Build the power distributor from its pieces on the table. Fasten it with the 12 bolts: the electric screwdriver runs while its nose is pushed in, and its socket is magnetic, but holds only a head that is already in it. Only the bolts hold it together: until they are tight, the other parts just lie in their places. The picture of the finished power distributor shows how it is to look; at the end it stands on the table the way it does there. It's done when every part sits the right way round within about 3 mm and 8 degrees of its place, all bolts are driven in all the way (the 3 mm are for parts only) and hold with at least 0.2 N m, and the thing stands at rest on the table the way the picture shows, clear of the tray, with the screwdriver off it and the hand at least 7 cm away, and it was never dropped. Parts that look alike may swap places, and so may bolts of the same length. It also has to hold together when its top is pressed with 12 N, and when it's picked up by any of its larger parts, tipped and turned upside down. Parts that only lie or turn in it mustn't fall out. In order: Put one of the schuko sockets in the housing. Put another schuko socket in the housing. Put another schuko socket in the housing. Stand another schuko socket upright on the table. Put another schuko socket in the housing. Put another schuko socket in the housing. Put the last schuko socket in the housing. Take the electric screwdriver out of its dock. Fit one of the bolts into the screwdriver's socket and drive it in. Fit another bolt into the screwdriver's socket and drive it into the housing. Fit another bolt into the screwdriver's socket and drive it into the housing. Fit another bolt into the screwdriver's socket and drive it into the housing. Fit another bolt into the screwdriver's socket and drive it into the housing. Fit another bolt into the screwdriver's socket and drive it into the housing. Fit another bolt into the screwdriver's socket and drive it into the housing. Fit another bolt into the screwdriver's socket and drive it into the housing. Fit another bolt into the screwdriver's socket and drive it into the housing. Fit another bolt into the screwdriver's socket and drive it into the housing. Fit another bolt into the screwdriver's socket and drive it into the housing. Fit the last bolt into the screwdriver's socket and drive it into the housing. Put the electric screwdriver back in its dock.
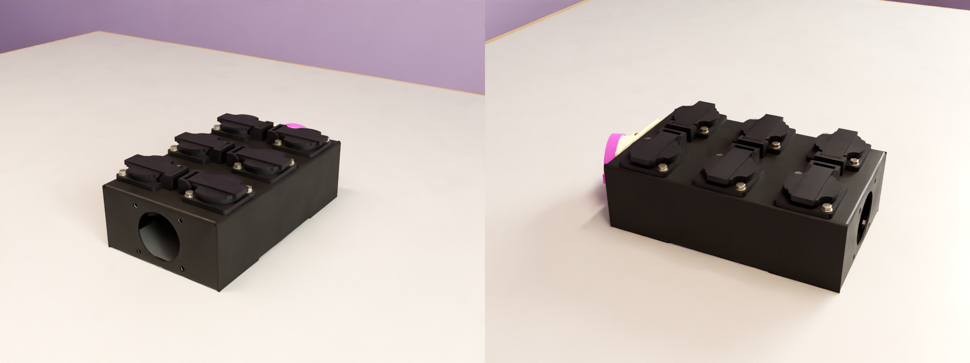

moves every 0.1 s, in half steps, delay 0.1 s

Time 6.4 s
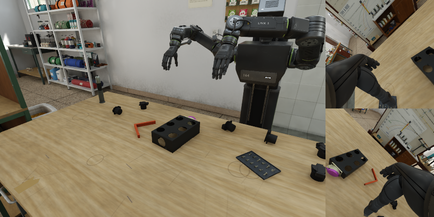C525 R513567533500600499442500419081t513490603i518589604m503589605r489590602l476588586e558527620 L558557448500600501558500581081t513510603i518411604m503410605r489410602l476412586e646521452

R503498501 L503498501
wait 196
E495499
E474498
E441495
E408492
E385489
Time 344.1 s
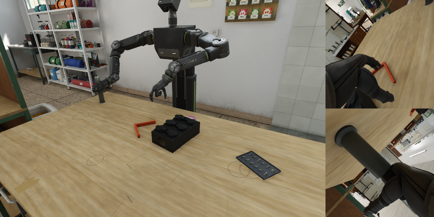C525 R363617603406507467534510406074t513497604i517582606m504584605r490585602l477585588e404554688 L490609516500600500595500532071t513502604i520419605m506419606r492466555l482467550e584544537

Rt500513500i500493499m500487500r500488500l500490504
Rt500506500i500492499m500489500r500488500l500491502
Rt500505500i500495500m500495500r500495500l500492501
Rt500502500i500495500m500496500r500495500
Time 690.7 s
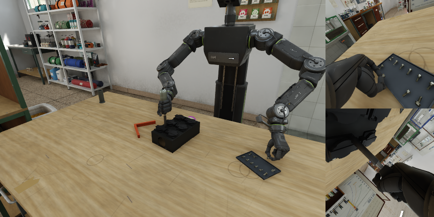C525 R488600453422511438563516424000t531555585i516528563m505526563r493522560l482522559e503580571 L606641410466594496486499599000t515467591i516455591m506463556r492465550l482466545e674564472

hold
Rl500511480
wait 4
Rt497503498l499510480
hold
Rm501512484
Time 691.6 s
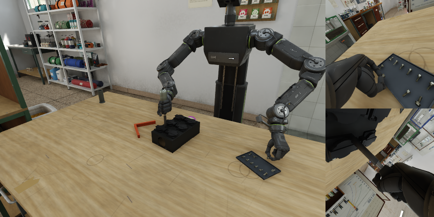C525 R488600453422511438563516424000t530555585i516528563m505526563r493522560l482523559e503580571 L606641410465594496486499599000t515467591i516455591m506463556r492465550l482466545e674564472

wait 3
Rm500512484
hold
hold
Rm499512484 Lt501498499
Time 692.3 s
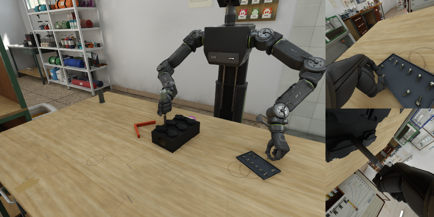C525 R488600453422511438563516424000t530555585i516528563m505526563r493522560l482523559e503580571 L606641410465594496486499599000t515467591i516455591m506463556r492465550l482466545e674564472

Rt498503499 Li500502499
hold
hold
hold
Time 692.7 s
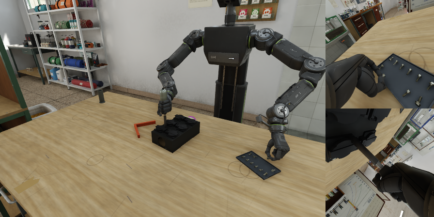C525 R488600453422511438563516424000t531555586i516528563m504526563r493522560l482523559e503580571 L606641410465594496486499599000t515467591i516455591m506463556r492465550l482466545e674564472

hold
hold
hold
Rt498504498
hold
hold
Rl499510479
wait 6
Lt500497499
hold
Rt498504497
Rm500513485
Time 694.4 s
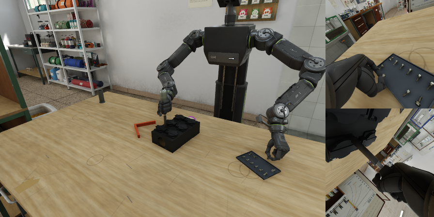C525 R488600453422511438563516424000t531555586i516528563m505526563r493522560l483523559e503580571 L606641410465594496486499599000t515466591i516455591m506463556r492465550l482466545e674564472

hold
hold
hold
hold
hold
Rm500512484
Rl500511479
Rt498503499
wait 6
Rt497504498
hold
hold
Rl499510479
hold
Lt499498498
hold
Rm500512483
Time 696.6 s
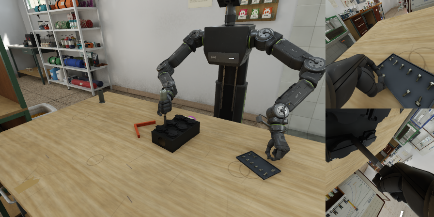C525 R488600453422511438563516424000t531555586i516528563m505526563r493522560l482523559e503580571 L606641410465594496486499599000t514466590i516455591m506463556r492465550l482466545e674564472

Lt500498499
hold
hold
hold
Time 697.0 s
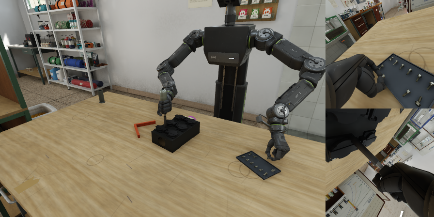C525 R488600453422511438563516424000t531555586i516528563m505526563r493522560l482522559e503580571 L606641410465594496486499599000t514467590i516455591m506463556r492465550l482466545e674564472

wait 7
Rt498504497
Lt501498499
hold
Rt498504498
hold
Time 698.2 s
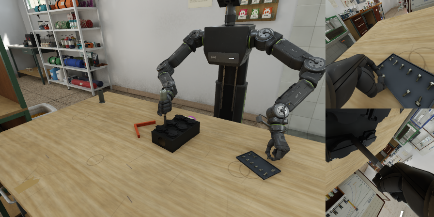C525 R488600453422511438563516424000t531555585i516528563m505526563r493522560l482522559e503580571 L606641410465594496486499599000t515467590i516455591m506463556r492465550l482466545e674564472

hold
hold
hold
hold
hold
Ri501509482
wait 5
Rt498503498
hold
Ri502509482
Rm499512484
hold
hold
R500496503 L500498507
R501492504t498504499 L502496523
R501486504m500512484 L503496545497498500500
